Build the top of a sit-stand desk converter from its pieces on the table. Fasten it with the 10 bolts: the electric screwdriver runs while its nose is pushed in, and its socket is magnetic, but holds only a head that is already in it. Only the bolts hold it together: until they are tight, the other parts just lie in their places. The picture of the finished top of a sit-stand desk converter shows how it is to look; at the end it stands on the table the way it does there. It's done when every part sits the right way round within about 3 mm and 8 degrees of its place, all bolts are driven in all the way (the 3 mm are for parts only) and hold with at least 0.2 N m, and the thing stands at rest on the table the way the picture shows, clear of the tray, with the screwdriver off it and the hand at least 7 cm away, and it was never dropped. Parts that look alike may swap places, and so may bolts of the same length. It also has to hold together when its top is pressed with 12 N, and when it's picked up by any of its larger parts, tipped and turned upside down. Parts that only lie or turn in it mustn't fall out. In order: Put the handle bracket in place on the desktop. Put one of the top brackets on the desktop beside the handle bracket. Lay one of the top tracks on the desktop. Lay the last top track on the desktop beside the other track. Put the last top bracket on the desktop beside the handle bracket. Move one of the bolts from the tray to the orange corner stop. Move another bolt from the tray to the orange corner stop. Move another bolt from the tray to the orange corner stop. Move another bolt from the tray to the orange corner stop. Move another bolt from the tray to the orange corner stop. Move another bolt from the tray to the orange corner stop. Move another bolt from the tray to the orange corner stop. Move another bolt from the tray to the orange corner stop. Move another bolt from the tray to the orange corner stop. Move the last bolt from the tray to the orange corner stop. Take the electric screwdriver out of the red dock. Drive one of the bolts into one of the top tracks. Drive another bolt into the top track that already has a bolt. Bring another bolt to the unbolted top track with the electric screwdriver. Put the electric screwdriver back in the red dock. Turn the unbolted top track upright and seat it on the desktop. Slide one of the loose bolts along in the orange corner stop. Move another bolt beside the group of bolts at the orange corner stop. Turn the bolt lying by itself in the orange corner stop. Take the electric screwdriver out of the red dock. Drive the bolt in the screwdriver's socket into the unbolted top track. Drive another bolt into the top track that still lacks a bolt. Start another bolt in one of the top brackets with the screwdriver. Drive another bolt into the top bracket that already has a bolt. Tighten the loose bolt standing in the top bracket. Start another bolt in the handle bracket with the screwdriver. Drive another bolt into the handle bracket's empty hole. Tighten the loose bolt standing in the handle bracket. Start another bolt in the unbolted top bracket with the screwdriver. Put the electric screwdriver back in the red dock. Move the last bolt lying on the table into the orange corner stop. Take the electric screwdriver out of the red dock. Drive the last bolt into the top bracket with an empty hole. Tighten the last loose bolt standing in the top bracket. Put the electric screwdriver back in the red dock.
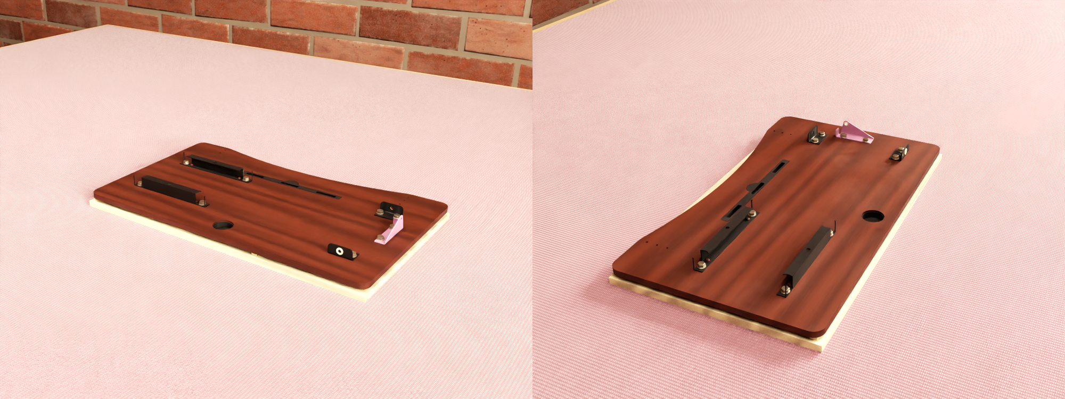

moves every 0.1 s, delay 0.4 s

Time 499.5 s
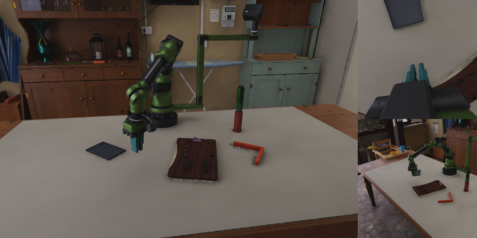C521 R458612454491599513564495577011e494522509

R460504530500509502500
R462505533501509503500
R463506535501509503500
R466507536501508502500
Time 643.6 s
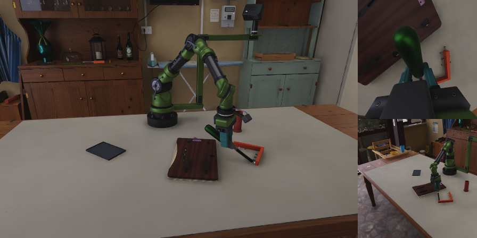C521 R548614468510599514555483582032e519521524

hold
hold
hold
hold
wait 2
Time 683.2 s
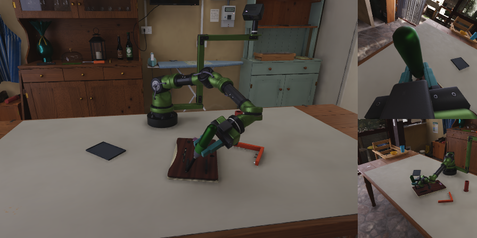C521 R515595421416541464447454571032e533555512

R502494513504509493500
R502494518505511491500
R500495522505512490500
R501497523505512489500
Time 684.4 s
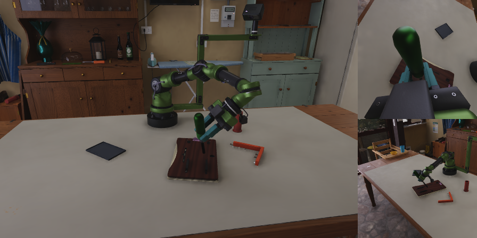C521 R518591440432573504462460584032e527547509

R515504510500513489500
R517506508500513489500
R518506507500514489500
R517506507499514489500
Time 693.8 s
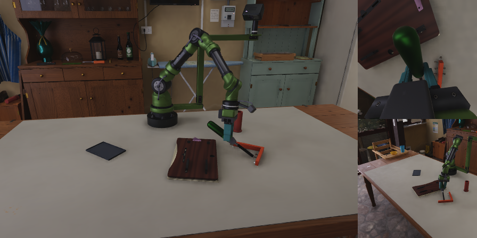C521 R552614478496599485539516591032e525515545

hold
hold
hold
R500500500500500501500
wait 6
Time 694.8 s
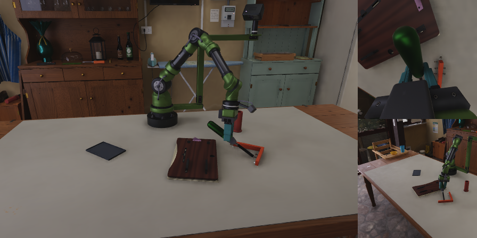C521 R552614478496599485539516591032e524515544

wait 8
R500499500
R501499499
R502500498
R503500498
R502500499
R502499499
R503500499
R503500499
R502499499
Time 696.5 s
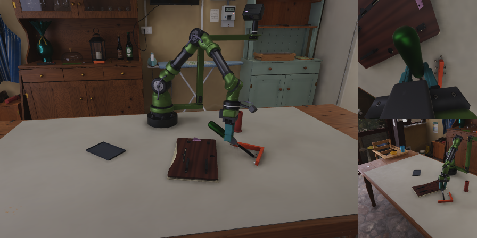C521 R553614477495599485539516591032e525515544

R501498500
R501498499
hold
R501498499
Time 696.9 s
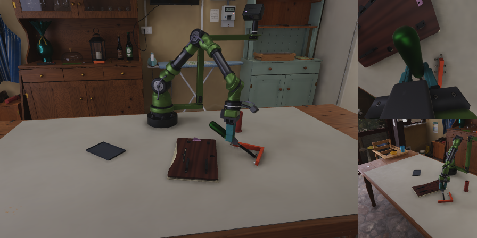C521 R554614477495599485539516591032e525516543

hold
R501497499
hold
hold
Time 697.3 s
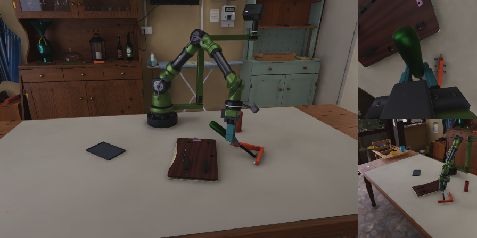C521 R554614477494599485539516591032e526516543

R501499500
R499500501
R497500502
R496500502
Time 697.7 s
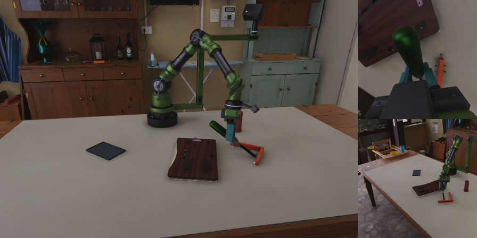C521 R554613477494599485539516591032e525516543

R496499502
R497499501
hold
hold
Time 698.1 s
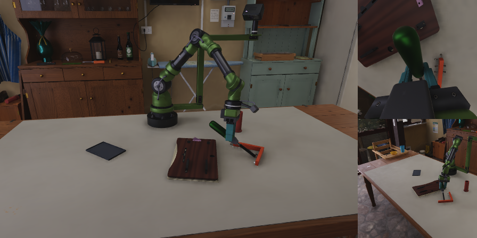C521 R553614477495599485539516591032e525516544

hold
hold
hold
hold
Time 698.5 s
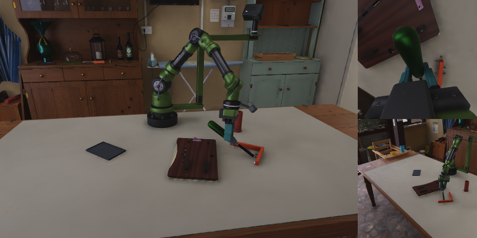C521 R552614478495599485539516591032e524515544

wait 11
R500499500498498501500
R499499500495497502500
R499498500494496503500
R500499500496496503500
R500501499498498502500
R501502499
hold
hold
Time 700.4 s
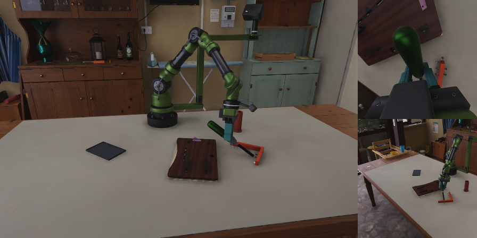C521 R552614477493598479535522591032e524514545

hold
hold
hold
hold
hold
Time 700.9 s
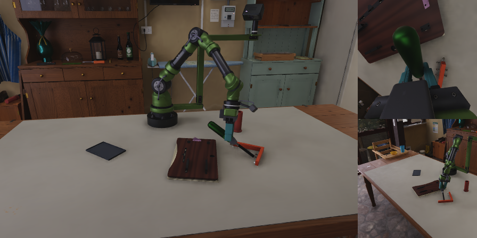C521 R552614477492597477533524591032e524514545

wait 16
R501500500
R502500499
R502500499
R502500499
R502499499
R502499499
hold
R501499500
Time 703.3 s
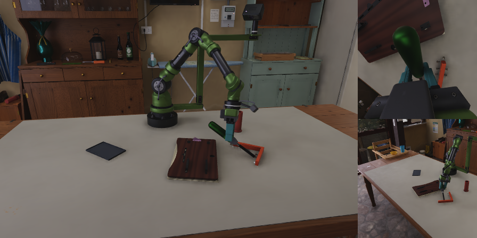C521 R553614477492597477533524591032e524515545

R501498499
hold
R501498499
R501498500
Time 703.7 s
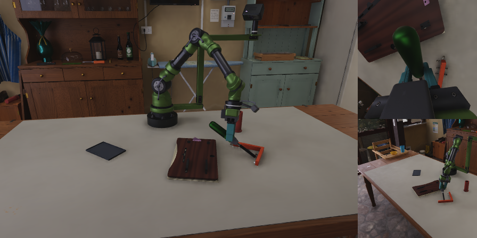C521 R554614476492597477533524591032e525515545

R501497500
R501497499
hold
R500500500
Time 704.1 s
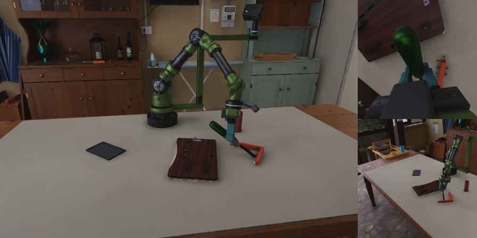C521 R554614476491597478533524591032e525515545

R499501501
R497501502
R495500503
R496499502
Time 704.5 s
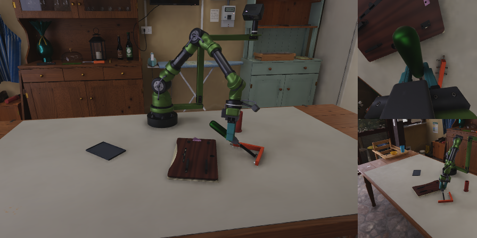C521 R554613476491597478533524591032e525515545

R498499501
hold
hold
hold
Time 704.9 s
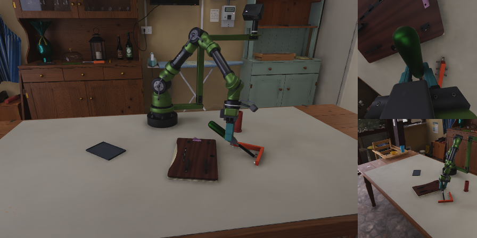C521 R553614477492597477533524591032e524514545

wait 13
R500499501499500500500
R500498503497500502500
R501498504496501503500
R502498504495501503500
R502499504495501503500
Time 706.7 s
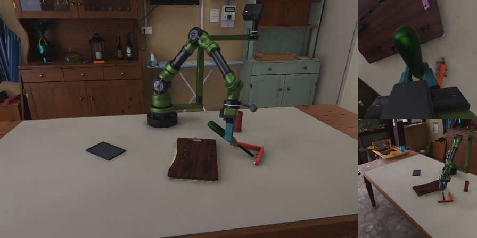C521 R552614477492597477533524591032e524514545

R502501502
R502502500
hold
R500500500
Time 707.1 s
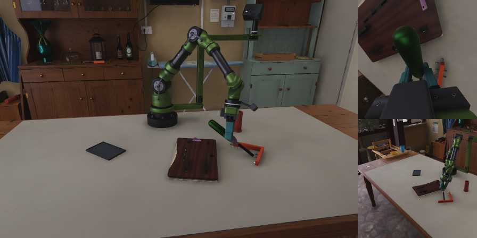C521 R553613479488595471533531589032e523513546

hold
hold
hold
hold
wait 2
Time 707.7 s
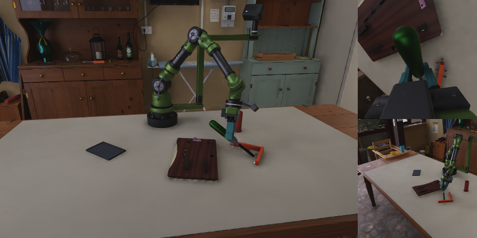C521 R554614479488594470533533588032e523513546

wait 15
R501500500
R502499499
R502499499
R502500498
R502500498
R502499499
hold
R501498500
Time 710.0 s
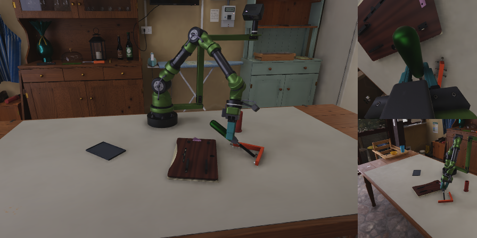C521 R554614479487594470533533588032e523514546

R501498499
hold
R501498499
hold
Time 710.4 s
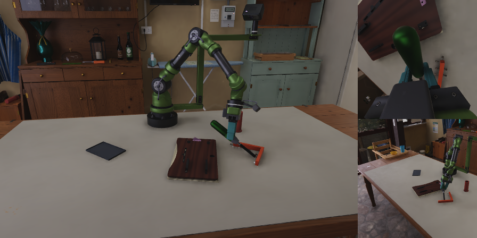C521 R555614478487594470533533588032e524514545

R501497499
hold
R500498499
R499500501
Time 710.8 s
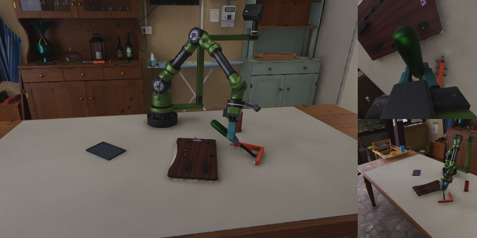C521 R555614478487595470533532589032e524514545

R498501502
R496501503
R496499503
R497498502
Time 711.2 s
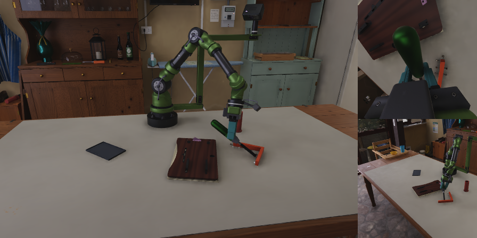C521 R555613478487594470533533589032e524514545

R498499501
hold
hold
hold
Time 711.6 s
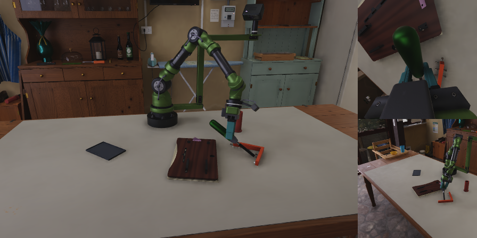C521 R554613479487594470533533589032e523513546

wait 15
R501499502499501500500
R503499506499505501500
R506499510498509502500
R510499512496512503500
R510499512496512503500
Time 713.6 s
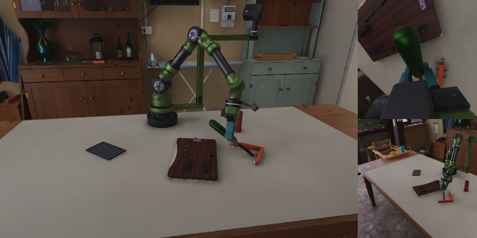C521 R553614479487594470533533589032e523513546

R508498508498509503500
R504498503
hold
hold
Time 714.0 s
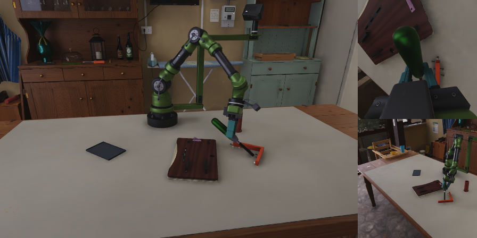C521 R556614483481593468543537583032e524514546

hold
hold
hold
hold
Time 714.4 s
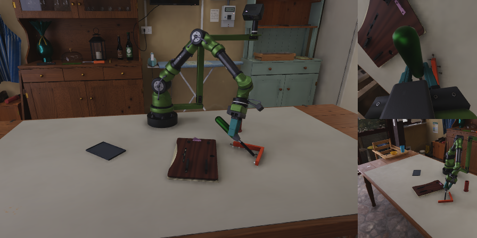C521 R558613485476592468548539578032e525515546

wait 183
R500499501
R499496501
R499493501500501500500
R499492501501501500500e494496496
R500493500502500501500
R500492498505501501500e494500487
R502492497508501501500
R502490493511501502500e498506480
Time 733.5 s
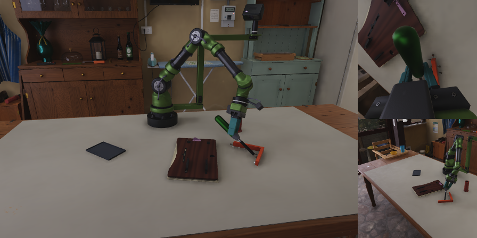C521 R558612485476592469549539578032e525514546

R503489492513501503500
R503488489515501504500
R504489488516501504500
R504490488515500504500
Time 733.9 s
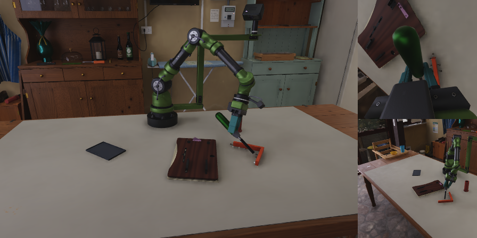C521 R558609485475594476549534580032e522514542

R504491489514499503500
R503494490512499502500
R502496492509500502500
R501497495507500502500
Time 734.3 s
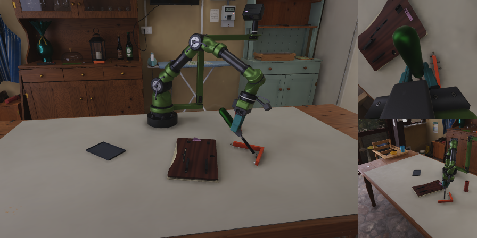C521 R559604480469595498549518585032e524521531

R501499496504500502500
R500500498502500501500
R500499499
hold
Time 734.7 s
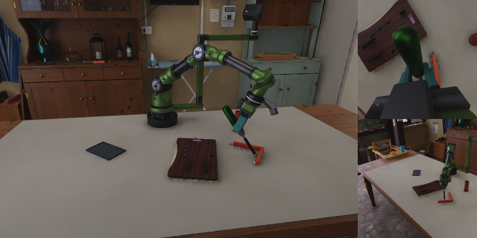C521 R560602476466593515548504588032e527531522

R500499500
hold
hold
hold
